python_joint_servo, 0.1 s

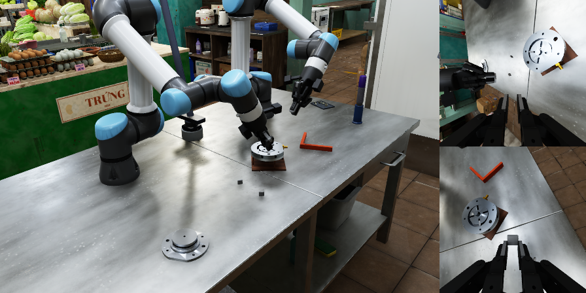R joints 5 7 116 127 59 116, 524 -116 169, 0 52 -86, 94 -29 -18, 17. L joints 6 3 116 124 47 10, 508 73 238, 0 -69 -72, -4 72 -69, 14. Camera 1184 -959 673, -65 62 -43, 70 71 -4
right.servo_j([0.094, 0.122, 2.033, 2.215, 1.027, 2.028])
right.gripper.move(0.017)
left.servo_j([0.103, 0.045, 2.021, 2.162, 0.816, 0.178])
left.gripper.move(0.014)

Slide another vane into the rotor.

right.servo_j([0.138, 0.103, 2.047, 2.257, 0.916, 1.935])
right.gripper.move(0.000)
left.servo_j([0.111, 0.069, 2.031, 2.206, 0.794, 0.156])
